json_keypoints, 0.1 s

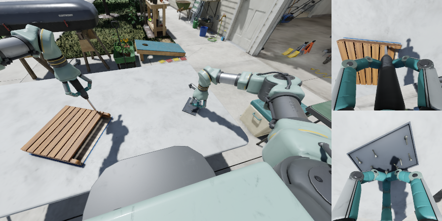R 533 -358 790, 0 0 -100, -11 -99 0, 0, tips 0 -8 133, 7 4 133, -6 3 131. L 639 287 971, -1 -2 -100, 16 -99 2, 27, tips 0 22 133, 17 -11 132, -20 -10 132. Base. Head -15 50. Camera 102 -20 1356, 61 -16 -77, -26 -97 0
{"right": {"points": [533.3, -358.3, 909.6, 533.9, -348.4, 789.5, 531.7, -368.3, 789.6], "thumb": [0.0, -8.2, 132.9], "index": [6.6, 3.5, 133.0], "middle": [-6.4, 3.2, 131.4]}, "left": {"points": [640.0, 289.3, 1091.1, 642.5, 263.2, 971.6, 634.7, 309.9, 970.6], "thumb": [0.0, 22.3, 132.7], "index": [17.4, -11.0, 132.4], "middle": [-19.8, -10.3, 132.4]}, "base": [0.0, 0.0, 0.000], "head": [-0.262, 0.881]}

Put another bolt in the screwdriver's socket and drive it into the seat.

{"right": {"points": [533.0, -358.0, 909.7, 533.6, -348.2, 789.7, 531.4, -368.1, 789.7], "thumb": [0.0, -4.9, 130.8], "index": [2.4, -2.1, 128.0], "middle": [-2.4, 1.6, 128.7]}, "left": {"points": [639.8, 289.6, 1091.4, 641.2, 270.8, 971.8, 635.9, 302.7, 971.1], "thumb": [1.0, 6.3, 122.7], "index": [-1.6, 2.0, 116.4], "middle": [-2.6, 1.6, 119.4]}, "base": [0.1, -0.1, 0.000], "head": [-0.260, 0.881]}
